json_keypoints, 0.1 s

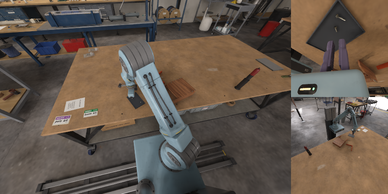R 526 172 58, -1 -5 -100, 99 -16 0, 11. Base. Camera 13 170 675, 60 -12 -79, -20 -98 0
{"arm": {"points": [527.2, 177.7, 177.8, 510.6, 174.5, 57.9, 541.3, 169.5, 57.9]}, "base": [0.0, 0.0, 0.000]}

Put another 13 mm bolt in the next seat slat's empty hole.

{"arm": {"points": [528.3, 185.3, 164.0, 511.7, 180.2, 44.2, 542.4, 175.5, 44.2]}}
